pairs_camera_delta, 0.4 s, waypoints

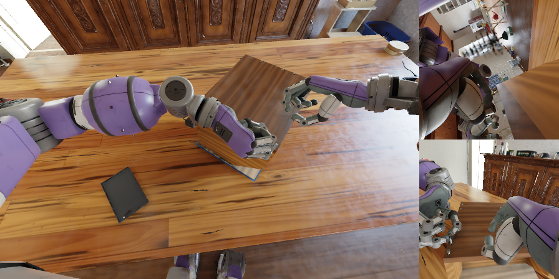R 184 -56 388, -53 52 67, -52 -82 23, 1, tips 18 35 107, 18 59 108, 6 43 74, -10 40 66. L 140 -4 367, 95 -7 31, -22 -83 51, 0, tips 18 -39 106, 19 -52 108, 6 -43 71, -10 -40 63. Base. Head 9 59. Camera 539, 0 -52 -86

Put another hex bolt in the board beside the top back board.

R: grip=+1 thumb thumb_x=+0 thumb_y=+0 thumb_z=+0 index index_x=+1 index_y=+0 index_z=+0 middle middle_x=+0 middle_y=+0 middle_z=+0 ring ring_x=+0 ring_y=+0 ring_z=+0 | L: position x=+2 y=+2 z=+1 grip=+1 thumb thumb_x=+0 thumb_y=-1 thumb_z=-1 index index_x=+0 index_y=+1 index_z=-1 middle middle_x=+0 middle_y=+0 middle_z=+0 ring ring_x=+0 ring_y=+0 ring_z=+0 | base forward=+0 left=+0 turn_left=+0.0
